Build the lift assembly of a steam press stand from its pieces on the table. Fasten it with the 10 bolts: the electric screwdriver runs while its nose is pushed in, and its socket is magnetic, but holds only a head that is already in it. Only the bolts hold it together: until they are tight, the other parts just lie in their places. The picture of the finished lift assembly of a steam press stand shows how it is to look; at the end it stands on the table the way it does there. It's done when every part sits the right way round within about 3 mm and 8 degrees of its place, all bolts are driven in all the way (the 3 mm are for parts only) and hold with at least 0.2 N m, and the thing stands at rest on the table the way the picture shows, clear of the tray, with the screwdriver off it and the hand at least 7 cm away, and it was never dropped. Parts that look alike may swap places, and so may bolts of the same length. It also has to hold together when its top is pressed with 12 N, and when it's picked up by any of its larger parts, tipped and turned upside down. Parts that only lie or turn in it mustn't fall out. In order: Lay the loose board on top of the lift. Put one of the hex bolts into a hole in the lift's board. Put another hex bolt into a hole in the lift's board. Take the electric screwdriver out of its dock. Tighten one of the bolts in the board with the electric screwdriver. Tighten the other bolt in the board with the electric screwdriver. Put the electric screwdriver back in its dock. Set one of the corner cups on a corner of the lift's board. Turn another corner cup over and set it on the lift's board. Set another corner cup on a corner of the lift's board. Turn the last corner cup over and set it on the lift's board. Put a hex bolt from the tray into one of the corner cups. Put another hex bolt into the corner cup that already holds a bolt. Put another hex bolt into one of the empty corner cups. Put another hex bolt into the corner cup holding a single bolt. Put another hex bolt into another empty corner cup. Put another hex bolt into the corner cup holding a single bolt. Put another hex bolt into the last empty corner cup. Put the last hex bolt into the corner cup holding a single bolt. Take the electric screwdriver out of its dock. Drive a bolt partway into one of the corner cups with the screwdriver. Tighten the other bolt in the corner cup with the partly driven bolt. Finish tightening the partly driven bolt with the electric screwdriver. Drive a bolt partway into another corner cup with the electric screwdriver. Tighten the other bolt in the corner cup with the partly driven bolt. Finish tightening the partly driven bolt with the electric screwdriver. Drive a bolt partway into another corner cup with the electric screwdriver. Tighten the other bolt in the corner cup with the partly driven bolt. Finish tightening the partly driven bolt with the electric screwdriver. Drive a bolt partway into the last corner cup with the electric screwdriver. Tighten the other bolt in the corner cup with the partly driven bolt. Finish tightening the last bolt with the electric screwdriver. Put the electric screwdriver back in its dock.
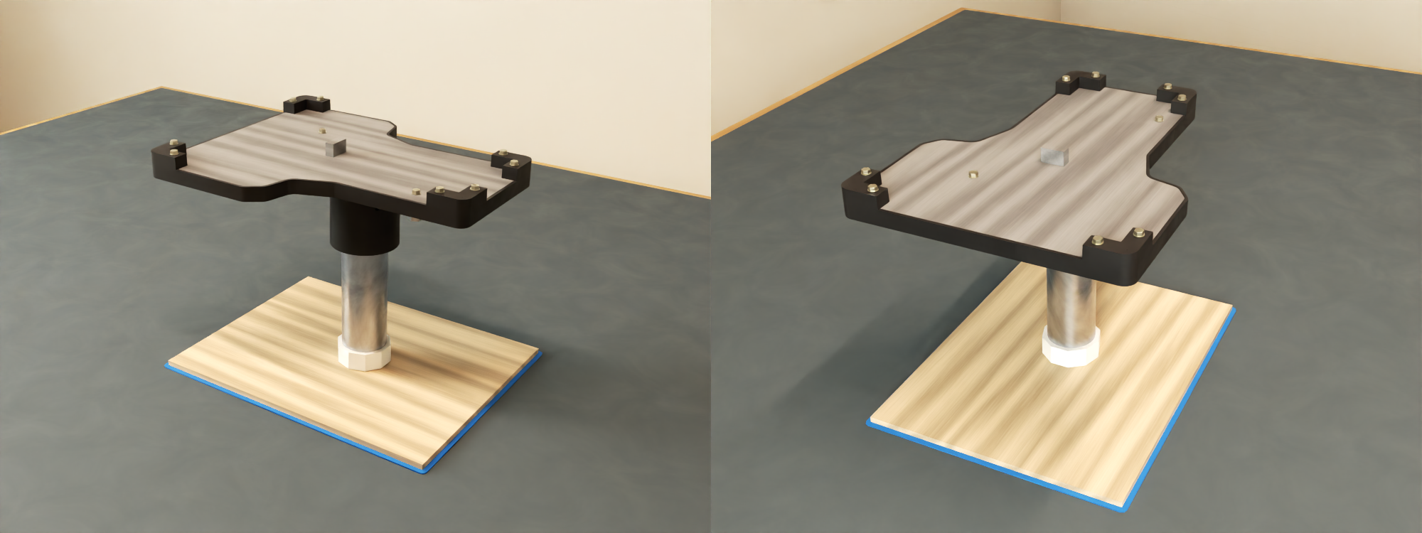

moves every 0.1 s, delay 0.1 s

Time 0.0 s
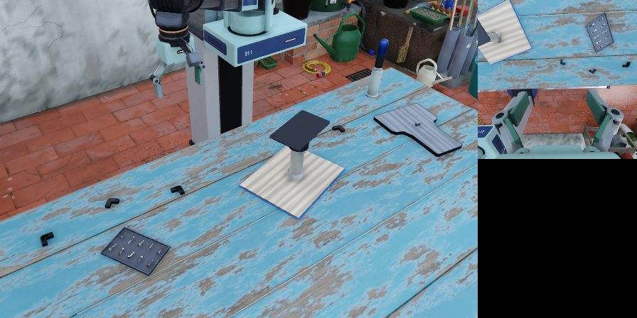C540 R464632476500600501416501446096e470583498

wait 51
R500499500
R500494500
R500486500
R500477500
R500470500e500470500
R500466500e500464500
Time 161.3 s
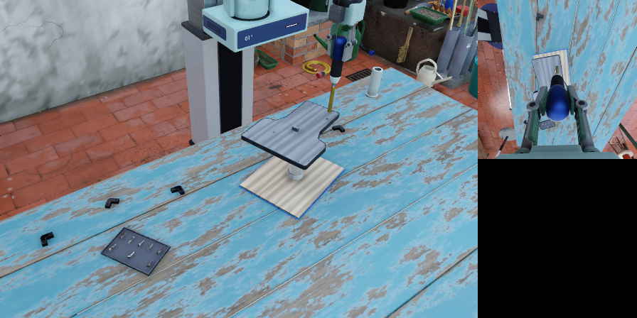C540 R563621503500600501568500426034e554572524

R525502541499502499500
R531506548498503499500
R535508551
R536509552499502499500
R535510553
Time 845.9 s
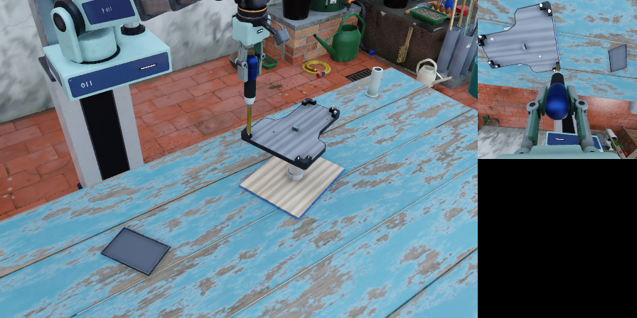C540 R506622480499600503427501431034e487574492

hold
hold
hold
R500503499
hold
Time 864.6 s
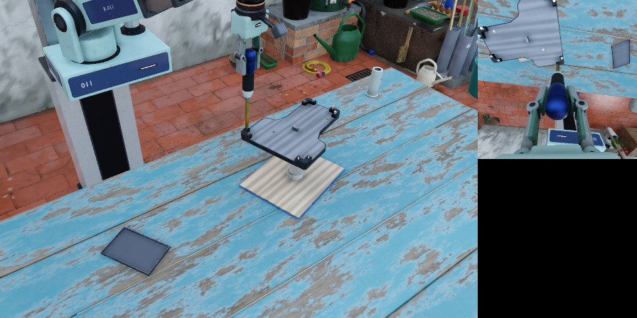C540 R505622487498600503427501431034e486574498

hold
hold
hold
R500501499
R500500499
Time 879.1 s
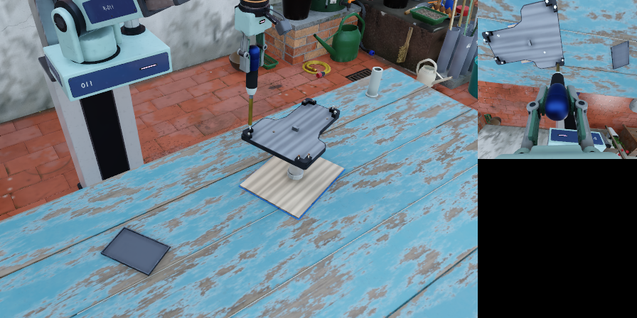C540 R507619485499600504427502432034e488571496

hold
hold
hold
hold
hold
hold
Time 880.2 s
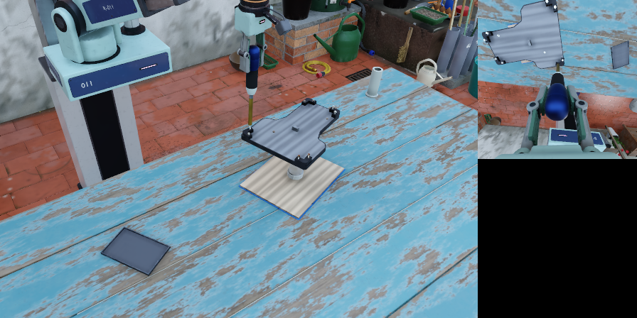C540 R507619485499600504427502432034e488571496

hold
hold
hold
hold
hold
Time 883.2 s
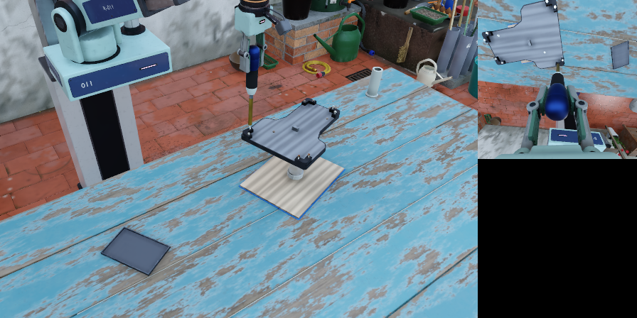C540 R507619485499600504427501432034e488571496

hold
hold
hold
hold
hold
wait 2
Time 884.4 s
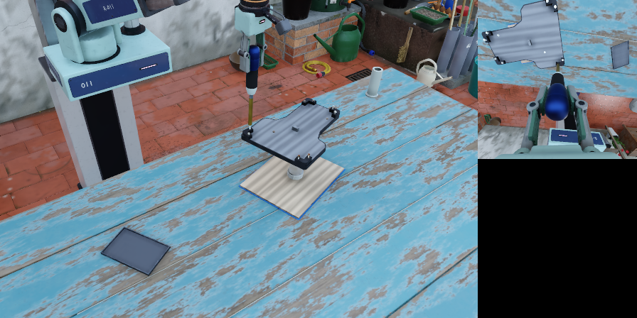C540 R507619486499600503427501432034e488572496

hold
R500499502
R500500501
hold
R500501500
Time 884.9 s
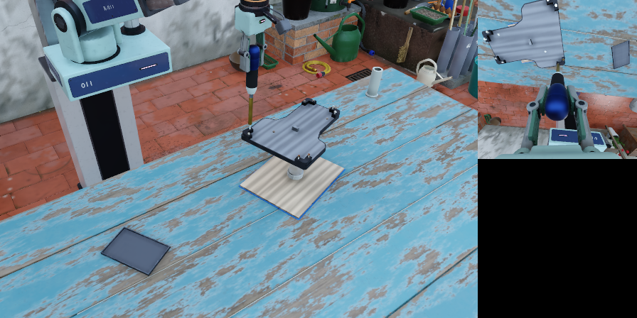C540 R507619486499600503427501432034e488572497

hold
R499500500
R498500501
hold
R498499501
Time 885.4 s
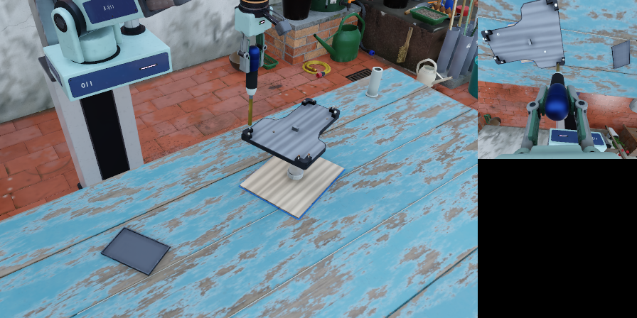C540 R507620486499600503427501432034e488572497

R498498500
R497498499
R497499499
R497499499
R497499499
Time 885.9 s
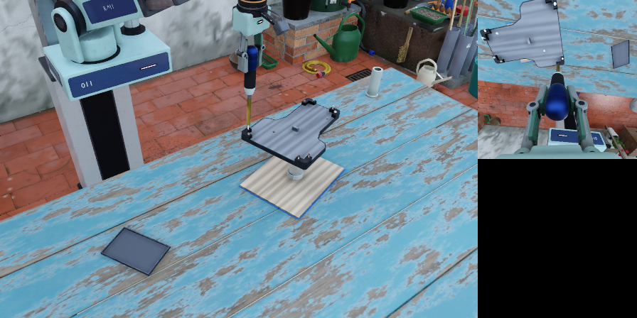C540 R506620486499600503427501432034e487572497

R498499500
R499500500
hold
hold
hold
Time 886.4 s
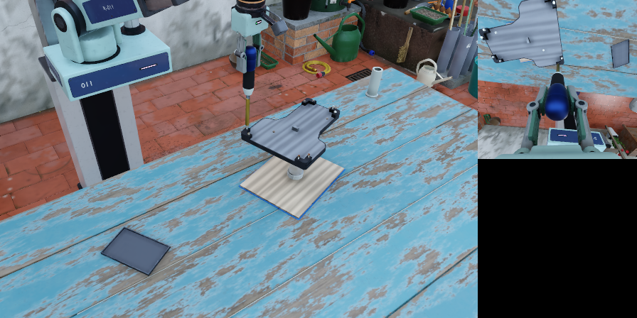C540 R505620486499600503427501432034e486572497

hold
hold
hold
hold
hold
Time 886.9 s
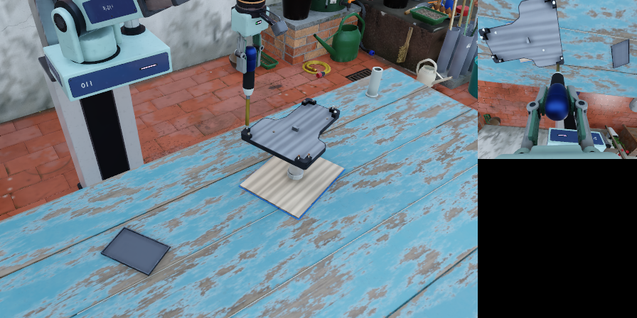C540 R505620486499600503427501432034e487572497

hold
hold
hold
hold
hold
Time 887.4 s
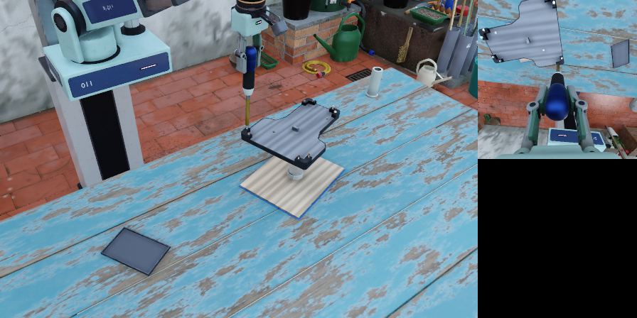C540 R505620486499600503427501432034e487572497

hold
hold
hold
hold
hold
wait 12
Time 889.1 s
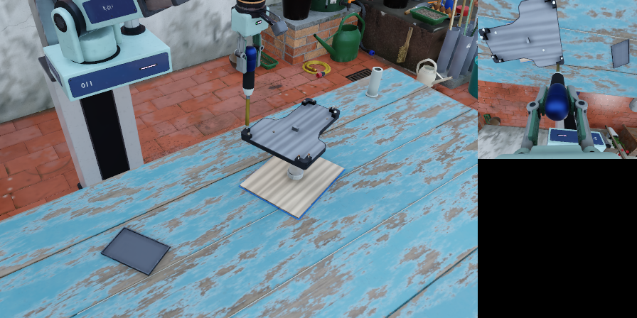C540 R505620486499600503427501432034e486572497

hold
hold
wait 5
R500499501
R500500501
hold
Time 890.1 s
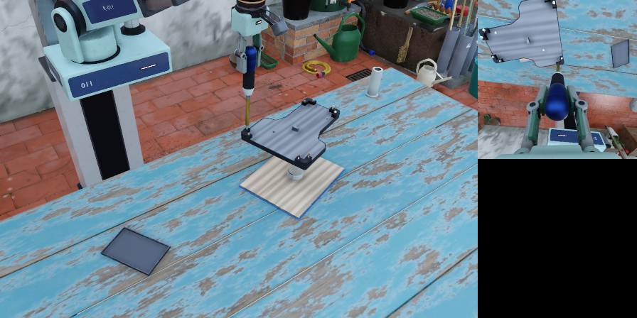C540 R505620486499600503427501432034e486572497

R500500501
hold
hold
hold
hold
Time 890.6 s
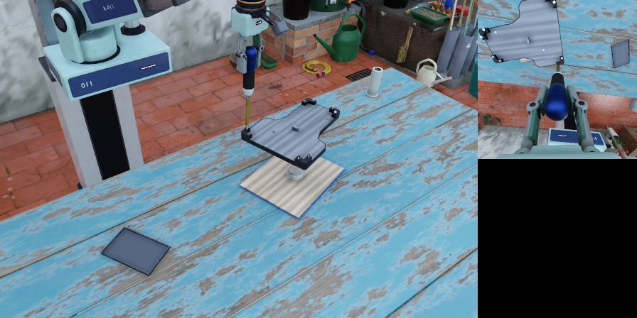C540 R505620487499600503427501432034e487573498

hold
hold
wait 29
R501500500
R502500500
R502501500
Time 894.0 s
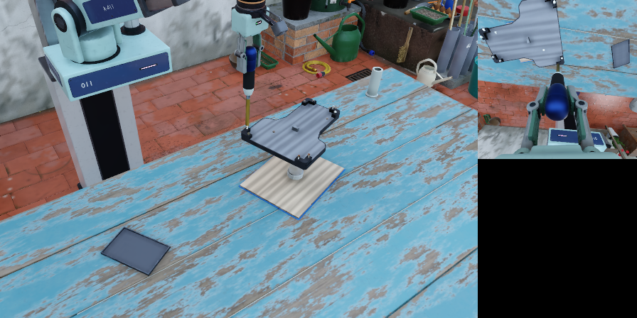C540 R505620487499600503427501432034e487573498

R501501500
R500501500
R499501500
R499501500
R500501500
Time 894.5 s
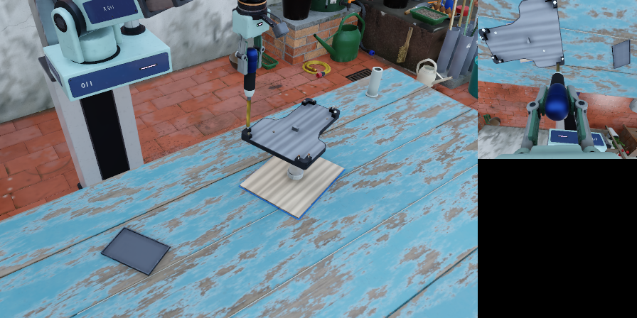C540 R506621487499600503427501432034e487573498

R500501500
R501501500
hold
hold
R501502500
R500502500
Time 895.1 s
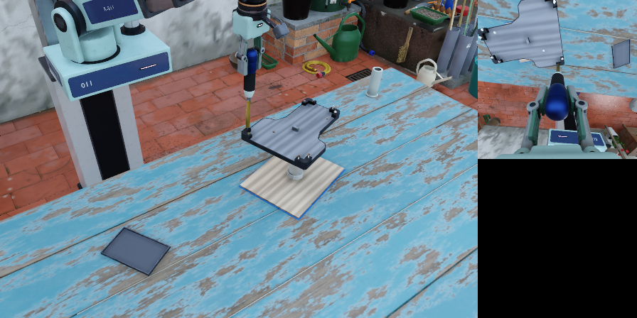C540 R506622487498600503427501432034e487574497

hold
R501502500
hold
hold
hold
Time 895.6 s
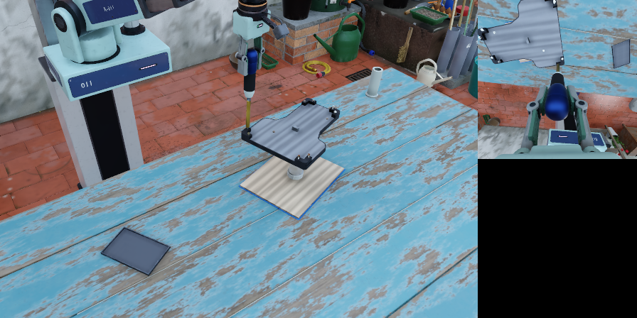C540 R506622487498600503427501432034e488574497

R500502501
hold
hold
R500502501
R499503501
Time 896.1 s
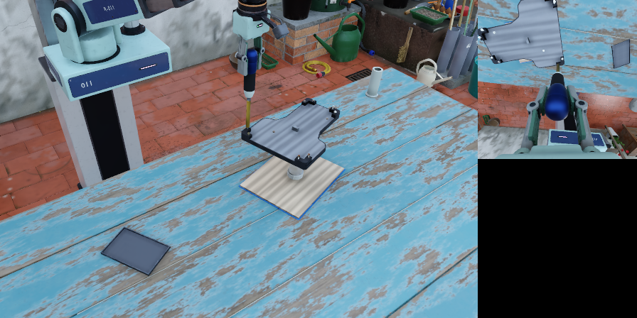C540 R506622487498600503427501432034e487574498

hold
R499502500
R500502500
hold
hold
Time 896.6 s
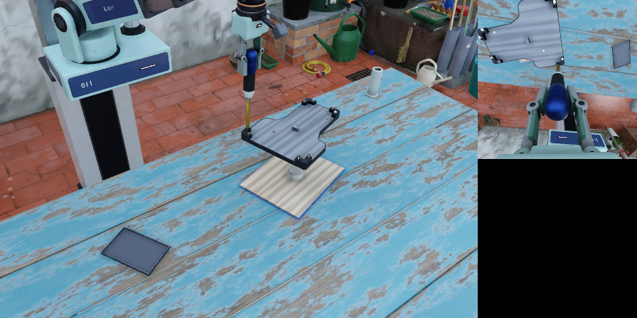C540 R506622487499600503427501432034e487574498

R500503500
hold
hold
hold
hold
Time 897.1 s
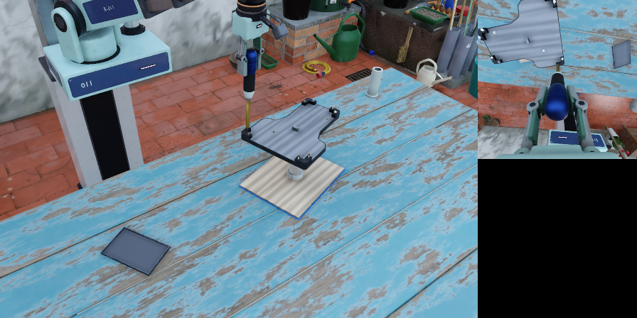C540 R506622487499600503427501432034e487574498

hold
hold
hold
hold
hold
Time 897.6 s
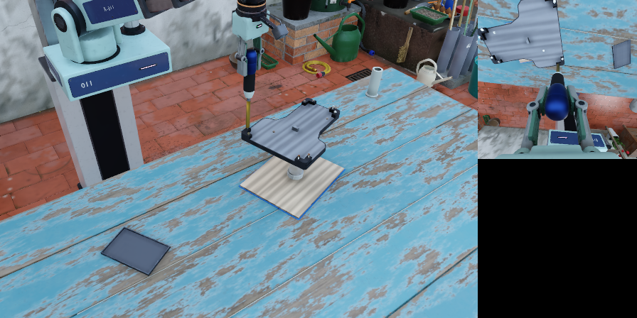C540 R506622487499600503427501432034e487574498

hold
hold
hold
hold
hold
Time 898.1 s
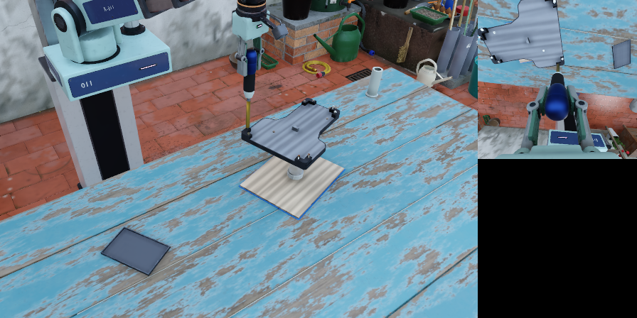C540 R506622487499600503427501432034e487574498

hold
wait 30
R500503500
hold
hold
R500503500
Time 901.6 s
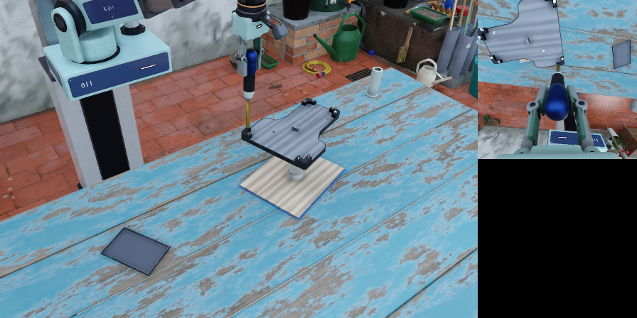C540 R506623487499600503427501432034e487574498

hold
hold
R500504500
hold
hold
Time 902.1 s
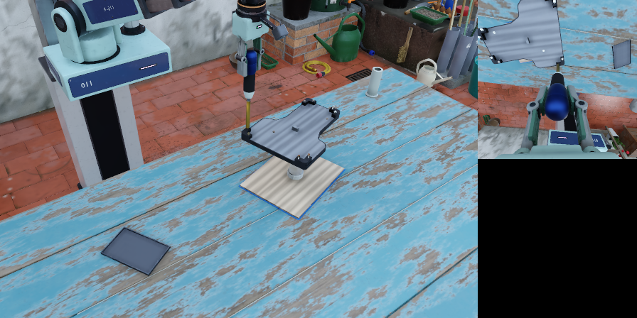C540 R506623487499600503427501432034e487575498

hold
R501503501
hold
R501504500
hold
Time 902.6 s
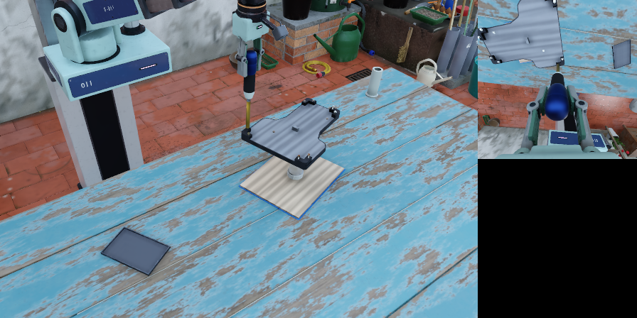C540 R506623487498600503427501432034e487575498

hold
hold
hold
hold
R500503500
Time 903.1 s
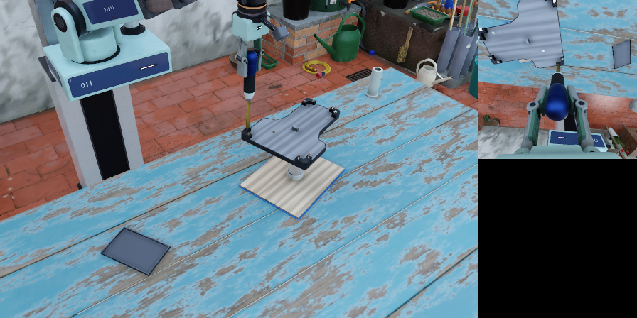C540 R506623487498600503427501432034e487575498

hold
hold
hold
hold
hold
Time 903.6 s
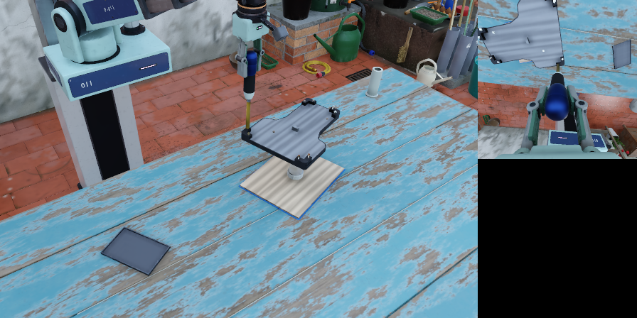C540 R506623487498600503427501432034e487575498

hold
hold
R500503500
R500504500
hold
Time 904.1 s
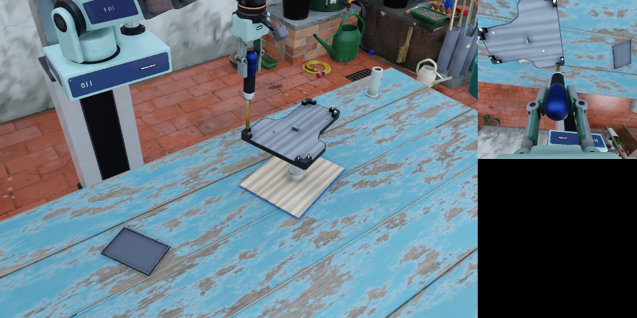C540 R506623487498600503427501432034e487575498

hold
hold
hold
R501503500
hold
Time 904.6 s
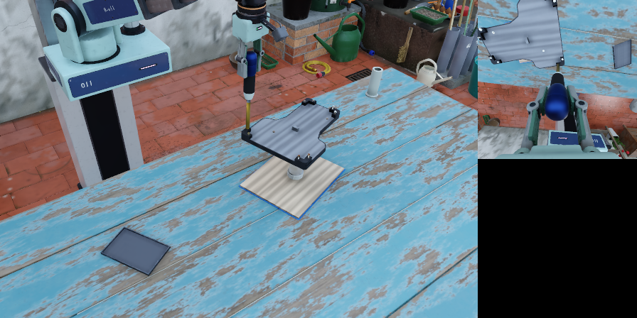C540 R506624487499600503427501432034e487575498

hold
hold
hold
hold
hold
